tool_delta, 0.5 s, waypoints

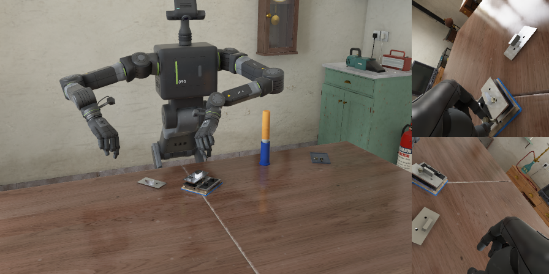R -357 518 1317, 1 100 0, 76 -1 -65, 18, tips 15 24 125, 15 69 125, 6 44 74, -9 40 66, -21 39 60. L -5 574 1430, 19 95 -24, 60 9 80, 0, tips 15 -37 124, 16 -59 125, 7 -44 69, -10 -41 61, -21 -40 55. Base. Camera 671, -1 33 94, 100 2 0

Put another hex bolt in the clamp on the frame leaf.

R500500501500500500501t500500500i500500500m500500499l500500499 L502414501511491485501t501495498i500504499m500500500r500500501l500500501 B500500500
